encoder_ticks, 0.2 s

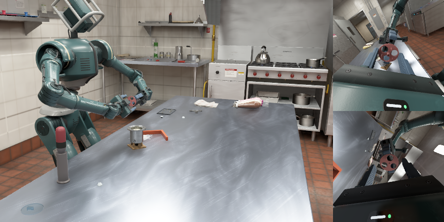R joints 56 53 -92 108 2 35 -77, 363 -21 178, -1 100 -1, -64 0 76, 72. L joints 38 51 -70 109 -22 35 -149, 365 16 181, 0 -100 1, -77 -1 -64, 55. Torso joints 392. Base. Camera 1100 -1589 553, -31 92 -24, 95 32 1
2682,2652,1003,3281,2066,2447,1171,72,2483,2627,1247,3293,1802,2445,357,55,392,0,0,2048

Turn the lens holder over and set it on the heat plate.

2682,2650,1003,3281,2066,2444,1171,65,2483,2627,1247,3292,1802,2445,358,48,392,0,0,2048
